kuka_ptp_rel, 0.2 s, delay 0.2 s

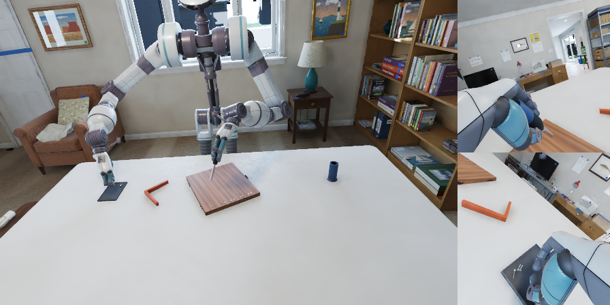R joints -7 60 -5 100 65 -40 -14, 504 -511 28, 0 -1 -100, 93 36 0, 0, tips 24 44 134, 27 73 135, 9 55 93. L joints 7 27 -27 129 1 -55 45, 544 60 178, 36 -32 -88, -92 3 -39, 21, tips 21 -37 153, 33 -80 155, 9 -76 154. Torso joints 562. Base. Camera 1546 199 760, -87 -7 -49, -4 100 -9

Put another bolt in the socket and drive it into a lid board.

R: PTP_REL {A1 -0.32, A2 -0.14, A3 0.30, A4 0.26, A5 -0.72, A6 -0.03, A7 0.89}
L: GRIP(6.2)
